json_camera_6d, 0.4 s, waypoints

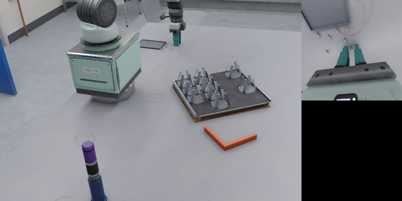R 144 -315 2012, 7 85 53, 40 -51 76, 20. Camera 812, -7 -85 -52
{"arm": {"position": [0.144, -0.315, 2.012], "rotation": [-0.912, -0.158, 0.379, 0.405, -0.507, 0.761], "gripper": 0.020}}

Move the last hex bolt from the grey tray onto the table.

{"arm": {"position": [0.144, -0.320, 2.009], "rotation": [-0.916, -0.152, 0.372, 0.395, -0.511, 0.764], "gripper": 0.011}}
